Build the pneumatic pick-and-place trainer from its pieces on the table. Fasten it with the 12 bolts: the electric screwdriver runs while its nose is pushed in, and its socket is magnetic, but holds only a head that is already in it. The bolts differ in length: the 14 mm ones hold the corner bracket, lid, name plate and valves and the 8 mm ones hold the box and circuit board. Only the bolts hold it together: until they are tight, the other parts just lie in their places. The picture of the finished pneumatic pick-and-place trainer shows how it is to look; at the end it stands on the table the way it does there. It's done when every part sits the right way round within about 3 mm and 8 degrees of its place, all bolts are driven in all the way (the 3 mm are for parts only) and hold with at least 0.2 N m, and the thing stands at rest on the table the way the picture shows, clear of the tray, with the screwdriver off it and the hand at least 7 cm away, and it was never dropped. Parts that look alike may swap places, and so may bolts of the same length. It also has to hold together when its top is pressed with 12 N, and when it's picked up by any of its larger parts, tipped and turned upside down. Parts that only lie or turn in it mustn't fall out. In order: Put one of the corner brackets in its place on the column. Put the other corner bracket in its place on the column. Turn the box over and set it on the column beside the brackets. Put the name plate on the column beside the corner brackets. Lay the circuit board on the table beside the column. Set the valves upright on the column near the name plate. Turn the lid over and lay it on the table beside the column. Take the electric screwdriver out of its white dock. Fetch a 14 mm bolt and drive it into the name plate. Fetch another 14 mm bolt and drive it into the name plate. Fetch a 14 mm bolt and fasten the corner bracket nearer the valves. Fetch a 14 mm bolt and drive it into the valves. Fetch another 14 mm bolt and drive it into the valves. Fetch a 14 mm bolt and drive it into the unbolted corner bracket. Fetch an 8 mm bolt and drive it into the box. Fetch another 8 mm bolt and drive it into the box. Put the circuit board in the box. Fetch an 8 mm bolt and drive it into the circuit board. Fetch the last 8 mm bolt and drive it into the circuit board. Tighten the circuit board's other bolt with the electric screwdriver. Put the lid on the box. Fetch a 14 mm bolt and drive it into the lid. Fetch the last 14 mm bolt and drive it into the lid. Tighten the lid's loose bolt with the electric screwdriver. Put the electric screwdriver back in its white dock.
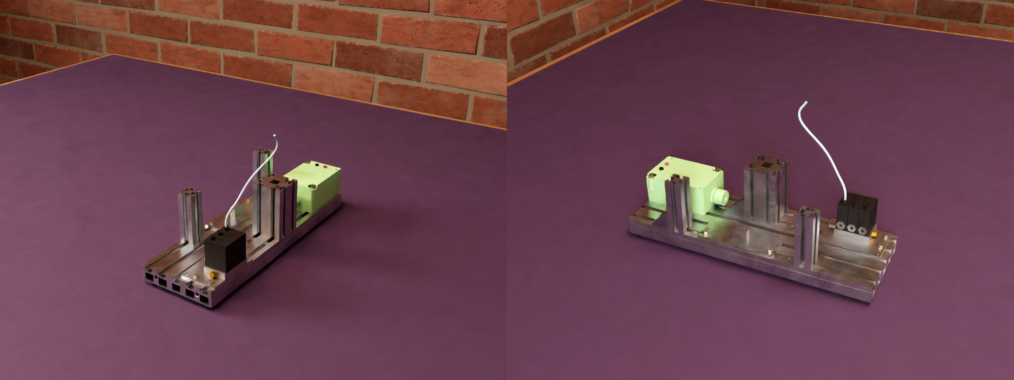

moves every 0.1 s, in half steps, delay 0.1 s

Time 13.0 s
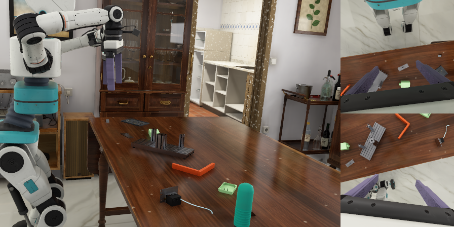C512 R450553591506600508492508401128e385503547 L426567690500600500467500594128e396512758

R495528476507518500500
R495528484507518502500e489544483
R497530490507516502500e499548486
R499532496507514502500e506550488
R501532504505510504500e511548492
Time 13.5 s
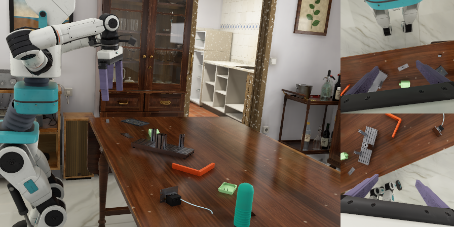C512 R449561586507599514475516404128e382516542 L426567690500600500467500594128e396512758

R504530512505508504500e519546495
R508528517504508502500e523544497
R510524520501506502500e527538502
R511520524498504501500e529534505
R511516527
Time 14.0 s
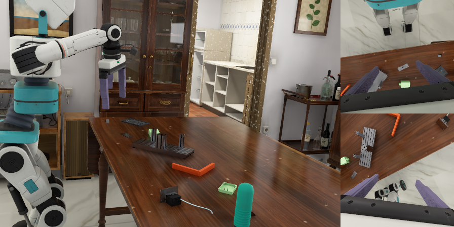C512 R450569590505598517468518407128e387528541 L426567690500600500467500594128e396511758

R512512529499502498500
R515508529496502498500
R516504528495502496500e538512514
R517500525494500495500e532500513
R515496524491500494500e530494513
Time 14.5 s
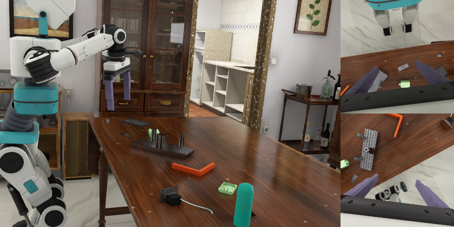C512 R455571598508599513466515407128e397534544 L426567690500600500467500594128e396512757

R516494521491500494500e531492514 Le500504500
R516492518491502494500
R518478517488502491500e528480517
R516474515487502490500 Le499498498
R513484510490502493500e517478512
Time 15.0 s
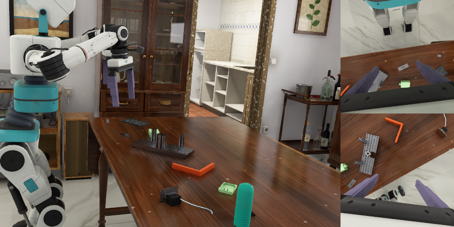C512 R459568603514599504466508406128e405532548 L426567690500600500467500594128e397511758

R512490506491502494500 Le499504498
R512486506491502492500e508476507
R508490504492502493500 Le499506498
R507486502495502494500e501478504
R506492501495502496500
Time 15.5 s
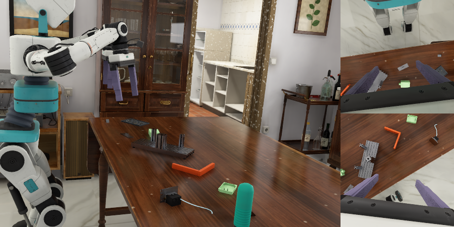C512 R461565605520598495465502406128e409528551 L426567690500600500467500594128e397511758

R506490501
R502498499496500498500
R502498499
R501498502
hold
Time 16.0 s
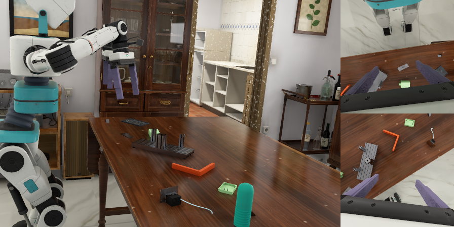C512 R462564605522597492464500407128e410526552 L426567690500600500467500594128e397511758

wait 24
R500506500501500502496 L499502506502500499500
R497518500502500503500 L501508514503498498500
R497540500503500508484 L503516533505494494492
R497564500504500512500 L504526552509490488500
R497584502505500514468 L506536571514486485483
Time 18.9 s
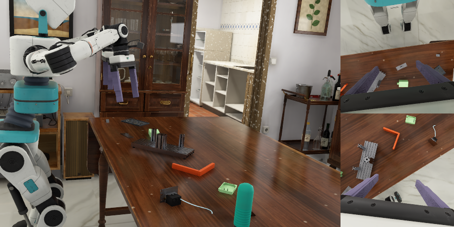C512 R462568605519598494464501407128e409527551 L426569694503600503465499594128e396512760

R497600502508500517500 L505544586517482482500
R496600501508500517488 L504546595518482481492
R494592502506500515500 L504548598520482480500
R494572502505500514496 L505548596519482478491
R497546502503500508500e504500502 L505546596517482479500
